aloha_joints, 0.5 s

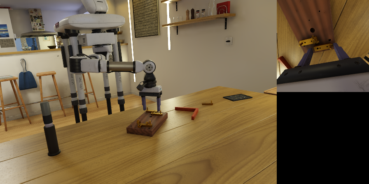R joints 48 91 -95 108 -91 84 117, 717 52 54, 0 1 -100, -83 -55 -1, 70. Torso joints 586. Base. Camera 1555 -511 399, -84 49 -24, 52 85 -7
[0.835, 1.591, -1.659, 1.888, -1.580, 1.472, 2.040, 0.63, 0.586, 0.000, 0.000, 0.000]

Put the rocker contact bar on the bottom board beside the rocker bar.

[0.688, 1.654, -1.584, 1.818, -1.491, 1.534, 2.079, 0.63, 0.586, 0.000, 0.000, 0.000]
